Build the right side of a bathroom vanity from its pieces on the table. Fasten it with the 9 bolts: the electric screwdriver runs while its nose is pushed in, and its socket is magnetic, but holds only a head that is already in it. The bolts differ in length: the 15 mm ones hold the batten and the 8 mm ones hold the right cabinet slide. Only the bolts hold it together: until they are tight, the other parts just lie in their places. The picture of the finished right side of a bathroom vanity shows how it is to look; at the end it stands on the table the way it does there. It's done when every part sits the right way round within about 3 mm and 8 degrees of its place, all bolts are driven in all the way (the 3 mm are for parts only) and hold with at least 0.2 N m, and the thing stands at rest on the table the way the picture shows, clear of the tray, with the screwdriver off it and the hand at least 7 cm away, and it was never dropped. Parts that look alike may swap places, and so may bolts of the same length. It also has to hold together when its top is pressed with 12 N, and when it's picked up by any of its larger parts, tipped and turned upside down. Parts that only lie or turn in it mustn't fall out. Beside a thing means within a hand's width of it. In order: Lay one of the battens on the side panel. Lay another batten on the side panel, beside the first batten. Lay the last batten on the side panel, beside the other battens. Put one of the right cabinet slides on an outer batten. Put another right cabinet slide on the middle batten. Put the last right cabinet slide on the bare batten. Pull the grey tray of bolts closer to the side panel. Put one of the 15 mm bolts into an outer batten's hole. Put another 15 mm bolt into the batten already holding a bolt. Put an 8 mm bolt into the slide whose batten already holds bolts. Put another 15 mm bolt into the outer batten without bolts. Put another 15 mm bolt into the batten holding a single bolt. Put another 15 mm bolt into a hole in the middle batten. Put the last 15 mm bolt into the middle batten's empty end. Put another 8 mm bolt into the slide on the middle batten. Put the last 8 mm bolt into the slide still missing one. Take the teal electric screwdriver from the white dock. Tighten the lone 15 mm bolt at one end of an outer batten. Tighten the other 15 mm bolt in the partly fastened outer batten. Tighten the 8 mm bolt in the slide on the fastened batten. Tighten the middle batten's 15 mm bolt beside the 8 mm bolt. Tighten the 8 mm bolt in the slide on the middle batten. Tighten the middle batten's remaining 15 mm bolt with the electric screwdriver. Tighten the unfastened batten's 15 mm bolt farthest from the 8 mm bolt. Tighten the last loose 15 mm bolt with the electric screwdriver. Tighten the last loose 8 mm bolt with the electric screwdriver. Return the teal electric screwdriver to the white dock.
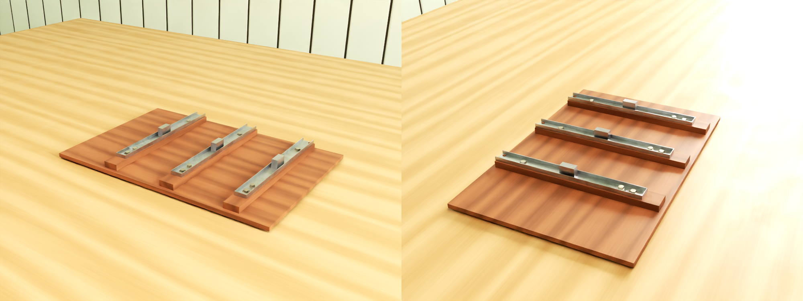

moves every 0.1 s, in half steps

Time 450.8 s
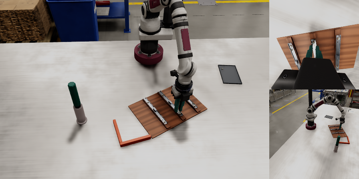C546 R553702414500600499404500473011

hold
hold
hold
hold
hold
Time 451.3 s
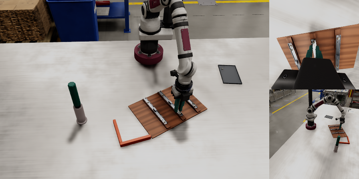C546 R553702414500600499404500473011

hold
hold
hold
hold
hold
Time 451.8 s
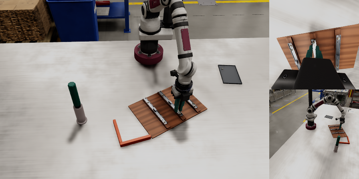C546 R553702414500600499404500473011

hold
hold
hold
hold
hold
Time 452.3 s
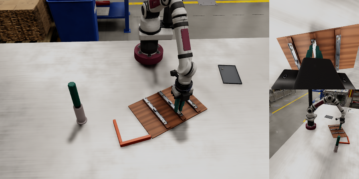C546 R553702414500600499404500473011

hold
hold
hold
hold
hold
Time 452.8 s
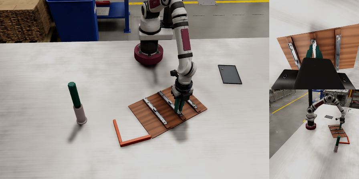C546 R553702414500600499404500473010

hold
hold
hold
hold
hold
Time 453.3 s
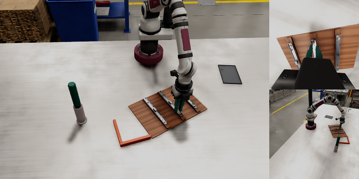C546 R553702414500600499404500473010

hold
hold
hold
hold
hold
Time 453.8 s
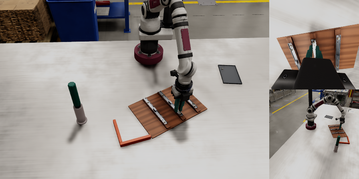C546 R553702414500600499404500473010

R499500502
R501488503
R505470502
R526456510502506496500
R552450521503514493505
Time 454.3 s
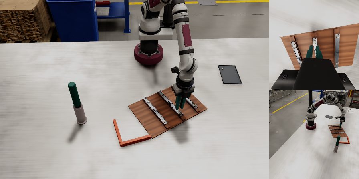C546 R555697415501600499403501475010

R573462533505520489500
R582482541506522487500
R587500550508524488497
R590508553508526486500
R589508555510528487500
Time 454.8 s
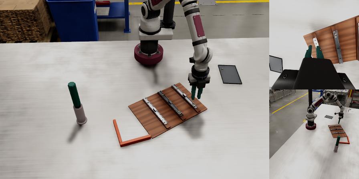C546 R575692425510599502401511495014

R586508558510528487500
R583508563512528488500
R579506568514530489500
R574504570516532489500
R571502571515532491500
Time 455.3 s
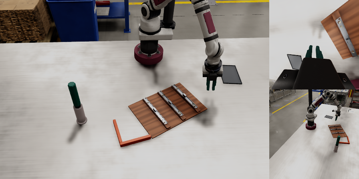C546 R596694441520598508404518522012

R568502574515532491500
R566502578517532492500
R563502580518532495500
R559504583519534496500
R557500584519536496500
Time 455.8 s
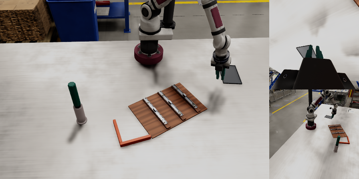C546 R613695461527595514416517551012

R555496588521536498500
R549496592522536501500
R544502594522538501500
R533512587521536503500
R527522578518532504500
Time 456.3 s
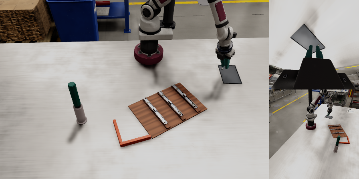C546 R624695483532593519437505577012

R515530555514522502500
R504536530
R500526511504504500500
R500512504
hold
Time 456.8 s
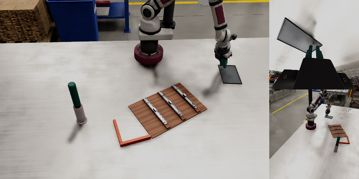C546 R626702491533592522446499584012

hold
hold
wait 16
R499506497500496500500
R500514496500490500500
R500518496
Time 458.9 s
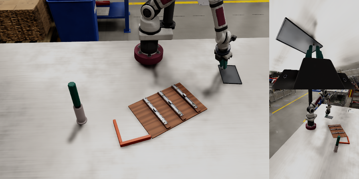C546 R626704491532592524442499581012

R500516496500496500500
hold
R500504500
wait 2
R500500500
R500500500500500500488
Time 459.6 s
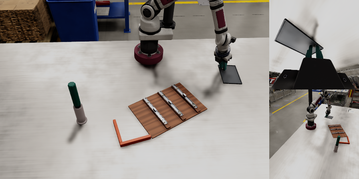C546 R626705490532592524441499581012

hold
hold
hold
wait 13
R500496500
R501480503498498499500
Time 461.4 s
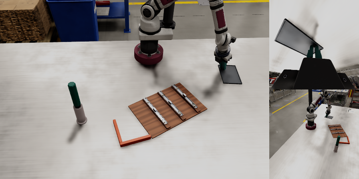C546 R626705490532592524441499581007

R500466504496488500500
R495460511494468499500
R491466516489452500500
R486482518487442499500
R482498516487436499500
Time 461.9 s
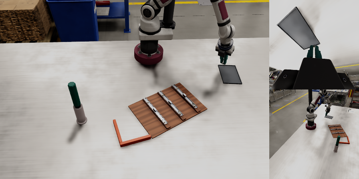C546 R625697493525593525420506560007

R479508513487436499500
R478510510487436499500
R479510508489436500500
R480510506489436500500
R479510504491436500500
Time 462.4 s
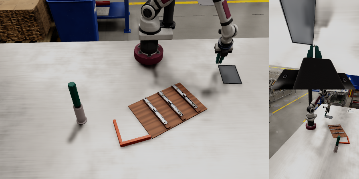C546 R620699496511596526401510505007

R478508501490436502500
R478506499490436502500
R477506497490436502500
R477506492492436503500
R478506490494436504500
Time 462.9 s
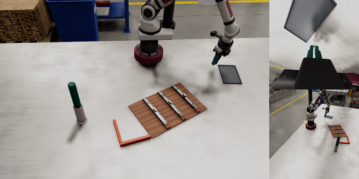C546 R614701495496598521415508449007

R478504490496436505500
R479502488494436504500
R481502485493436506500
R482500481494436508500
R484498477496436509500
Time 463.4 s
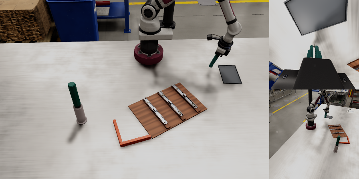C546 R608701492482598510457502410007

R486498476496436509500
R488496473497436512500
R489496471496438514500
R492494468496438514500
R493494466496438514500
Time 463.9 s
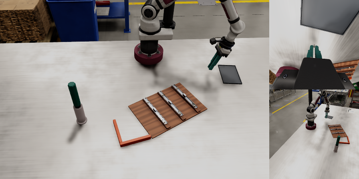C546 R605701486472596497507499400007

R496496465497438516500
R498502471495446515500
R500518480497462512500
R500530489498480505500
R502528496499492502500
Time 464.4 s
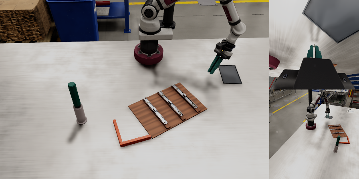C546 R604703478465592480550501414007

R500518500500498500515
R500510500
hold
R500500500
hold
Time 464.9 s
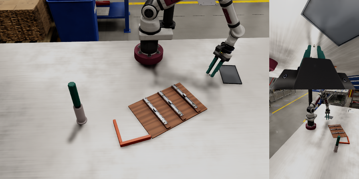C546 R604706478465592480551501414022

hold
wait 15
R500490500502504501500
R500480500504512502500
R497484501510528507500
R497494501515544511500
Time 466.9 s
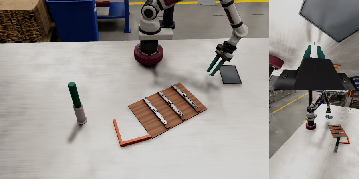C546 R604703479460591489539506408022

R497500503518554513500
R497500503521558512500
R497498501521558512500
R499498502520558513500
R501498503520560513500
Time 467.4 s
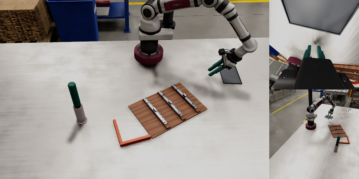C546 R604702479454584528487525404022

R501496503520560513500
R499496502521560512500
R502496501521558512500
R502496501523560512500
R504496502522560514500
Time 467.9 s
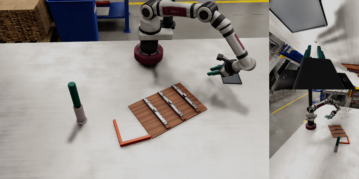C546 R604701479471571564437536431022

R504496502520558513500
R505496502520558513500
R505498504521560512500
R503500503521560512500
R503500503520560513500
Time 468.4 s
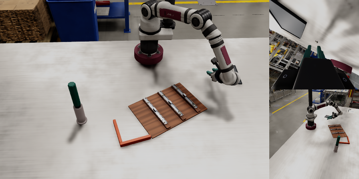C546 R606701480503555583409535480022

R501500503520558513500
R501502503520558513500
R502502501520558513500
R503502499520560513500
R503502499520560513500
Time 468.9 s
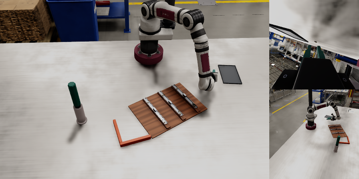C546 R606701480542543580409522536022

R503502499521558512500
R501500498521558512500
R500502496520556513500
R500502496518554513500
R500502496515542511500
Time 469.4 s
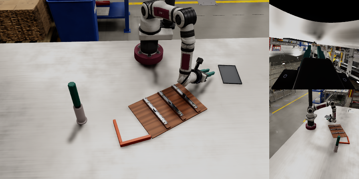C546 R606702480573537557437503578022

R499502497510530507500
R499502497505516504500
R498502499502506501500
R500500500
hold
hold
